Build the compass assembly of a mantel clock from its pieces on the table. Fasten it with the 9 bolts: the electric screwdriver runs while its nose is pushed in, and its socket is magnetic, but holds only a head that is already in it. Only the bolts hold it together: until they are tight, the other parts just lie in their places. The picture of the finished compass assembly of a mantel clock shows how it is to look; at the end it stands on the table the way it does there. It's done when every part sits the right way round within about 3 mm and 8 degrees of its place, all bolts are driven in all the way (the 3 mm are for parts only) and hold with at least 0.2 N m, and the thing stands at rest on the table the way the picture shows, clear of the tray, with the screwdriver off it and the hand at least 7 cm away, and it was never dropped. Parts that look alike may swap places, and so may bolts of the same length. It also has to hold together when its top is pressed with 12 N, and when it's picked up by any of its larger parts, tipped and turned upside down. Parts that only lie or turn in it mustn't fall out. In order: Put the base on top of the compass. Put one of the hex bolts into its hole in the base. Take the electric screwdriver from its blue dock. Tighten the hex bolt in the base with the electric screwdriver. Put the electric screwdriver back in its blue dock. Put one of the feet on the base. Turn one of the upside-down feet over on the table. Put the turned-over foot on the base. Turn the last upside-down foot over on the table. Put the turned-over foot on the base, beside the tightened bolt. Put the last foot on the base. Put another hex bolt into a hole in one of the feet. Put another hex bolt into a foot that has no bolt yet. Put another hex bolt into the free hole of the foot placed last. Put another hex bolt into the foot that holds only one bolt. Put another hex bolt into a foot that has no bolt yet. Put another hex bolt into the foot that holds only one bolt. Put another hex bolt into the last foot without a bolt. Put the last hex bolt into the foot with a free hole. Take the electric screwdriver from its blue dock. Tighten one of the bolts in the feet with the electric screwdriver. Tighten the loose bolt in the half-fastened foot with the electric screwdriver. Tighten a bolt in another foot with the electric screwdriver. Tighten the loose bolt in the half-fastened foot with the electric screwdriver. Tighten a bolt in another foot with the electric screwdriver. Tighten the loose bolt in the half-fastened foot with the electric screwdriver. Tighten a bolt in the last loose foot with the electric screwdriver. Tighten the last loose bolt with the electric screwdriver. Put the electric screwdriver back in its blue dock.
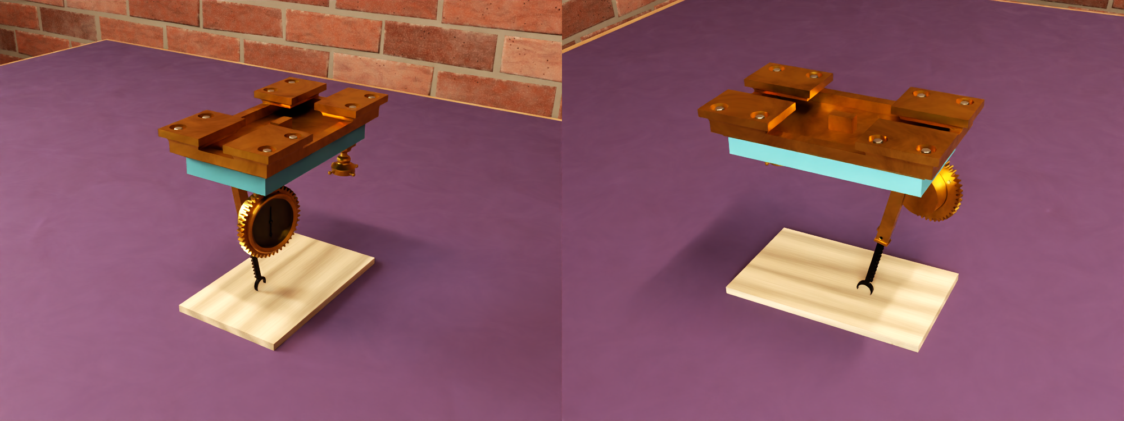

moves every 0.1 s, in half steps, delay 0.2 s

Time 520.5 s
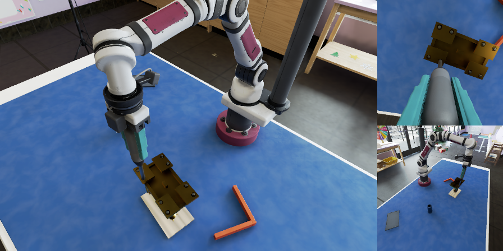C547 R470611332500600498579499439033

R500508500
hold
hold
hold
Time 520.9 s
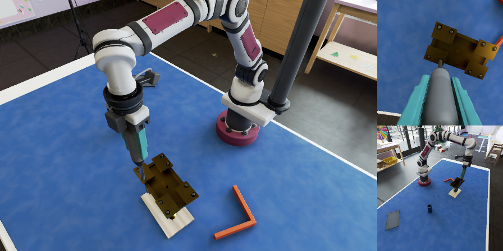C547 R470611332500600498579499439033

hold
R500508500
hold
hold
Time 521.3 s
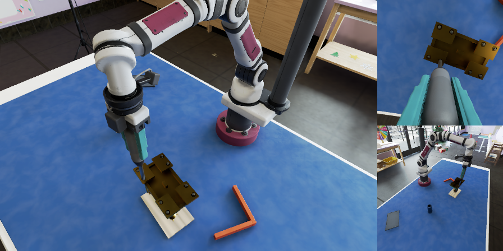C547 R470611332500600498579499439033

hold
R500508500
hold
hold
